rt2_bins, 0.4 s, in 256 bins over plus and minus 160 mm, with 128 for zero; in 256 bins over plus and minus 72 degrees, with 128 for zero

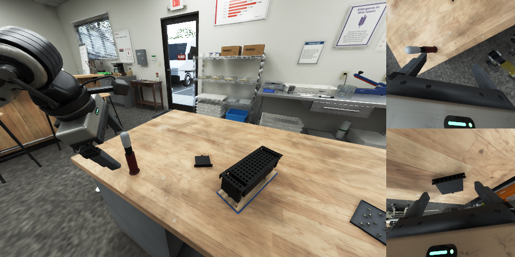R 328 -674 63, -46 -19 -87, 40 -92 -1, 108. L 347 281 290, 42 0 -91, -78 -51 -36, 108. Base. Camera 129 22 474, 87 22 -45, 24 -97 0

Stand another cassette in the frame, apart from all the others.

0 126 129 117 128 128 128 5 128 128 128 128 128 128 5 128 128 128
